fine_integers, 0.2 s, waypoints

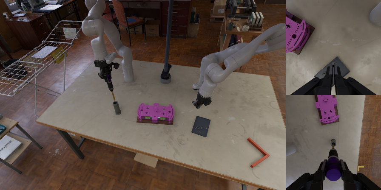R 464 -260 1106, -1 0 -100, 100 0 -1, 31. L 364 303 896, -14 -13 -98, -67 74 0, 2. Camera 1136 250 1712, -66 -28 -69, -32 94 -8
46428,-26035,110608,-22204,-22135,191,3128,36369,30279,89591,10563,-27624,1069,203

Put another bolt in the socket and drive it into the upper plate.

46418,-26033,110714,-22215,-22147,166,1472,35395,27536,93228,9501,-26204,1809,0
